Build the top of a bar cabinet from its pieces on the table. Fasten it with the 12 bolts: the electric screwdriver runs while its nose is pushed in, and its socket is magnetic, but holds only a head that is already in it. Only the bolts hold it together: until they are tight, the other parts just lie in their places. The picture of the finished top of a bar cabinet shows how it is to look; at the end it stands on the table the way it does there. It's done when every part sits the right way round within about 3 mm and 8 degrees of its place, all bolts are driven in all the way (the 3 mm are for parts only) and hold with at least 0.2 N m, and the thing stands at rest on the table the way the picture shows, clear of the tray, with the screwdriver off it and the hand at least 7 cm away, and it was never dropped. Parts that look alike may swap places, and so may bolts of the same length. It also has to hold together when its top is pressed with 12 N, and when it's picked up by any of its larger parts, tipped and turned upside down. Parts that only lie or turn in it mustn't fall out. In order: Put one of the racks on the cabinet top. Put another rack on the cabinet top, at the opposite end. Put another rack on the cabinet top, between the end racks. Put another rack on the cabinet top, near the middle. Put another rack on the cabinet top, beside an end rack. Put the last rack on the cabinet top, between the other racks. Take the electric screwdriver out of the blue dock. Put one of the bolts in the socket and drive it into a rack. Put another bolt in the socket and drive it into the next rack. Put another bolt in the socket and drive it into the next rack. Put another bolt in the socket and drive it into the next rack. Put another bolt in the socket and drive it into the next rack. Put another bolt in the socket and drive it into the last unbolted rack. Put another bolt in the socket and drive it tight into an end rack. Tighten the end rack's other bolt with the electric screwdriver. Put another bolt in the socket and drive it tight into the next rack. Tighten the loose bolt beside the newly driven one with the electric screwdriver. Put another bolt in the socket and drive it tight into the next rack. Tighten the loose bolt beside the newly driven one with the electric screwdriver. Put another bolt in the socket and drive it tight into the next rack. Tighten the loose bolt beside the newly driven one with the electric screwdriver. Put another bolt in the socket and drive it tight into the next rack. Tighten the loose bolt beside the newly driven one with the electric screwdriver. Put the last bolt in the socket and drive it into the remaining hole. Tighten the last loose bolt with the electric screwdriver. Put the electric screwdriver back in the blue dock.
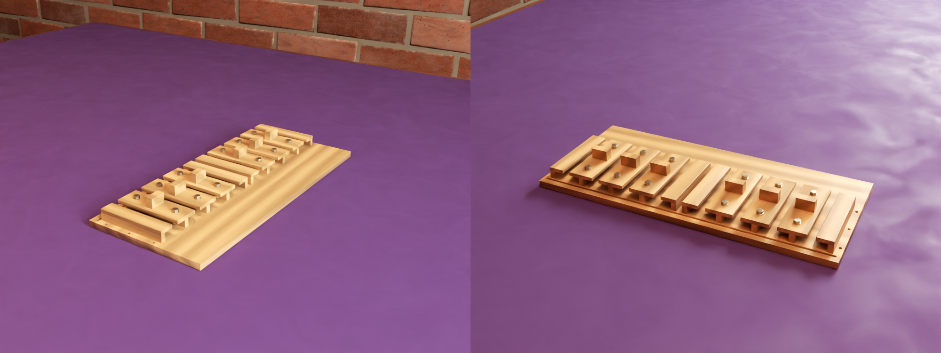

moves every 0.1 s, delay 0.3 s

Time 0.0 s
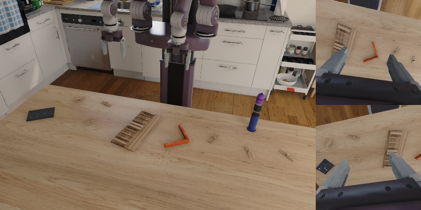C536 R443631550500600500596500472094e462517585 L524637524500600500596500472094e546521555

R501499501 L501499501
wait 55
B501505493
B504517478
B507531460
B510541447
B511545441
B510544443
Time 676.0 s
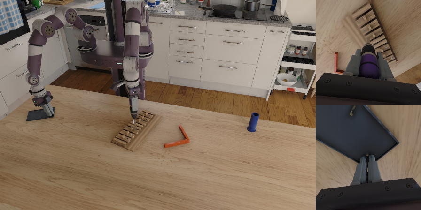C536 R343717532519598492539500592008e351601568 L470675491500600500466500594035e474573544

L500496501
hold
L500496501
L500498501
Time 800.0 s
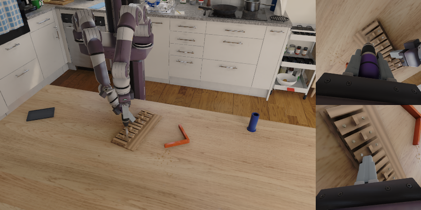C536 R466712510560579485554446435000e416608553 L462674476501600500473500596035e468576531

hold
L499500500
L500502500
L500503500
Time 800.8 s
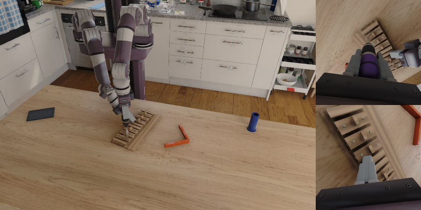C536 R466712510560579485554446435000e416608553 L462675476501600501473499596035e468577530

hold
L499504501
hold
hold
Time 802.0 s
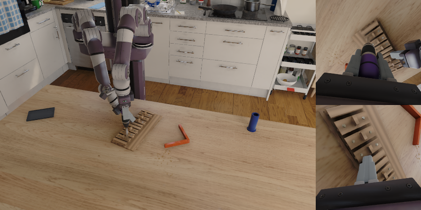C536 R466712510560579485554446435000e416608553 L462676476501600501473499596035e468578530

hold
hold
hold
hold
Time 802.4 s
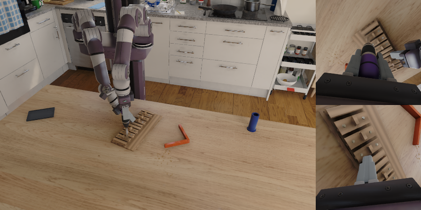C536 R466712510560579485554446435000e416608553 L462676476501600501473499596035e468578530

hold
hold
hold
hold
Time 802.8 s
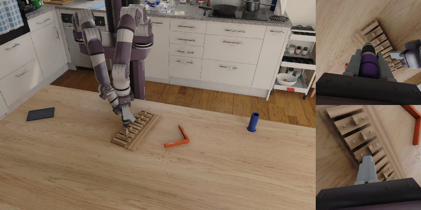C536 R466712510560579485554446435000e416608553 L462676476501600501473499596035e468578530

hold
hold
L500503500499500500500
hold
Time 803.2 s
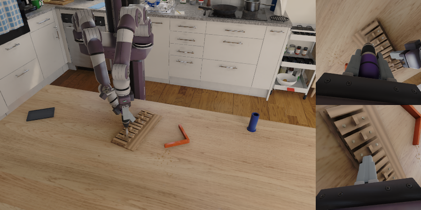C536 R466712510560579485554446435000e416608553 L462676476501600501472499596035e468577530

hold
hold
hold
hold
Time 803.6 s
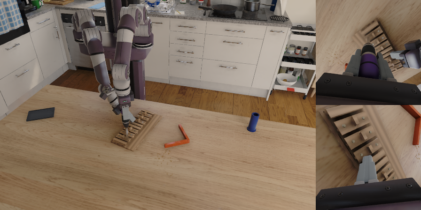C536 R466712510560579485554446435000e416608553 L462676476501600501472499596035e468578530

hold
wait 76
L500499501
L500495501
L504488503
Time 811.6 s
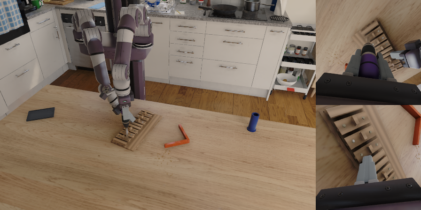C536 R466712510560579485554446435000e416608553 L462676476501600501472499596035e468578530

L510481506
L519475511500501499500
L525478515
R499502502 L533480520501502500500
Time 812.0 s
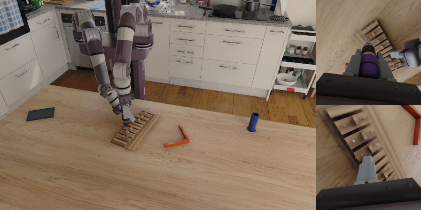C536 R466712510560579485554447435000e416608553 L464672477500600500473500596035e469573532

R499500501 L541482524501503500500
R497492502 L545484528
R493482503500500500540 L545486529500502499500
R487475505500500501500 L545485530500503499500
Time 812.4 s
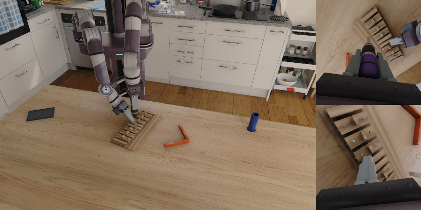C536 R466712510560579485554447435000e416608553 L477665484500600500476500597035e477564539

R481472508500500502500 L547484530501503499500
R471476511501500503500 L548484529501503500500
R462482514502500505500 L549485529
R455487516502500507500 L548485530500502499500
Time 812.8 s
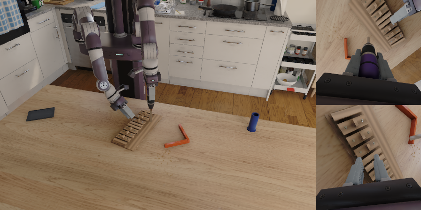C536 R462703512558580484555447435040e414597554 L497659496501600500479500598035e487555548

R452489518502500508500e479474500 L547485530500503499500
R449491520502499508500 L546485530500503499500e520492518
R448491519503499508500 L546486529500503499500
R448494520503500508500 L545486529
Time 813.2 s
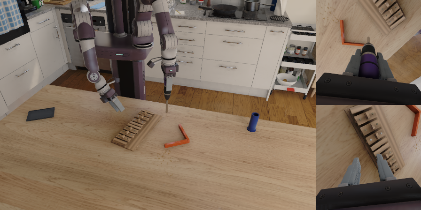C536 R444696518551585486559454434040e405585556 L517654508500600500483500599035e496550556

R449491518502500509500 L544483526501502499500
R449494519503500509500 L538487524501502499500
R449494519503500509500 L532490521500502499500
R449494519503500508500 L523492516
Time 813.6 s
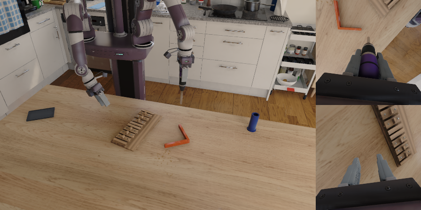C536 R423693525542590488563462433040e395577558 L536648519501600500487500599035e504548564

R449493519502500508500 L516493511500501500500
R448494519502500509500 L508495507
R448495520503500509500 L503497503
R449494520503500509500
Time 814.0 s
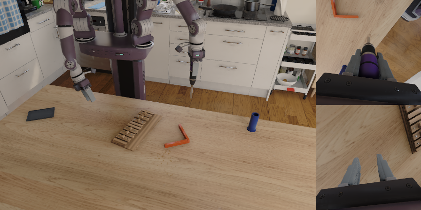C536 R402690532532594491567471431040e384570561 L547645526501600500489500599035e508547567

R449493520503500509500
R450492520502500509500
R450493520502500508500
R449493520503500509500
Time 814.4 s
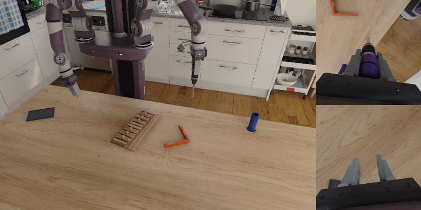C536 R381687540520598494570482431040e373565564 L548645526501600500489500599035e508547567

R448493520503500509500
R450494519502500508500
R454495517502500508500
R463496514502500507500
